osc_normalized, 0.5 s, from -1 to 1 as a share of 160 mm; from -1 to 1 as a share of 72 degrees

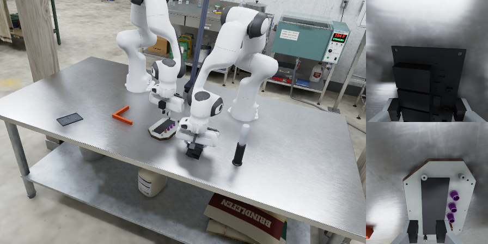R 381 -9 81, 1 1 -100, 18 98 1, 22. L 511 209 18, 0 0 -100, 9 -100 0, 61. Camera 1554 472 842, -80 -26 -54, -36 93 8

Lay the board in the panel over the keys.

[0.085, 0.004, 0.195, 0.052, 0.020, 0.000, -0.85, 0.005, 0.004, 0.080, 0.000, 0.000, 0.000, -0.28]
